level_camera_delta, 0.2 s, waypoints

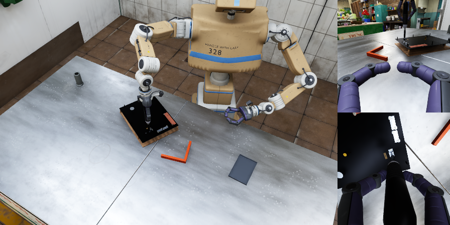R -111 1096 949, 1 100 -6, 23 -6 -97, 22, tips 0 -18 145, 0 21 146. L 299 1160 982, -96 3 -26, -26 0 97, 9, tips 0 13 130, 0 -13 131. Base. Camera 1270, 0 75 66, 100 0 0

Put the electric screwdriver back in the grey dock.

R499500499500498500486t500527486i500459475 L500500500500500500501t500501500i500500500
